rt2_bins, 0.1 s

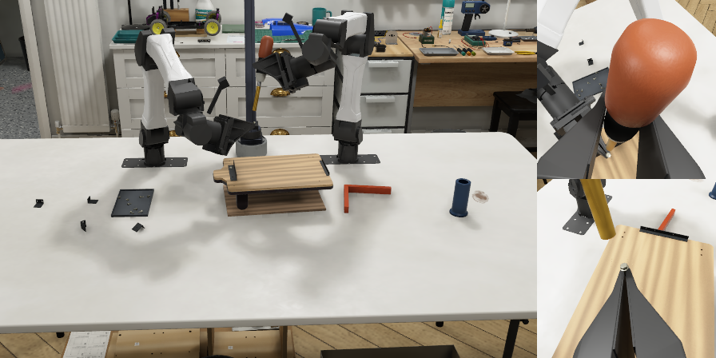R 292 -8 212, -32 86 -39, 88 42 21, 2. L 229 17 355, -21 -89 -40, -84 38 -40, 29. Camera 1876 -40 835, -90 5 -44, 5 100 0

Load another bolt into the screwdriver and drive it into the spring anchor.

0 128 128 128 128 128 128 255 129 128 127 129 128 129 190
